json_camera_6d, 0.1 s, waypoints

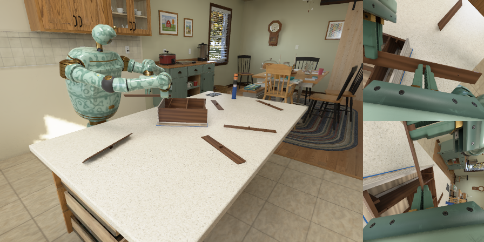R -102 -170 1323, -2 25 97, -1 -97 25, 3. L -222 -180 1336, 1 97 -25, -100 0 -2, 7. Base. Camera 1240, 0 -94 -35
{"right": {"position": [-0.102, -0.170, 1.323], "rotation": [-1.000, 0.005, -0.017, -0.009, -0.969, 0.248], "gripper": 0.003}, "left": {"position": [-0.222, -0.180, 1.336], "rotation": [0.023, -0.248, -0.968, -1.000, 0.004, -0.025], "gripper": 0.007}, "base": [0.000, 0.000, 0.000]}

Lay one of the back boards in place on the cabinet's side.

{"right": {"position": [-0.102, -0.170, 1.322], "rotation": [-1.000, 0.006, -0.017, -0.011, -0.968, 0.253], "gripper": 0.019}, "left": {"position": [-0.222, -0.182, 1.336], "rotation": [0.014, -0.251, -0.968, -1.000, 0.004, -0.016], "gripper": 0.000}, "base": [0.000, 0.000, 0.001]}
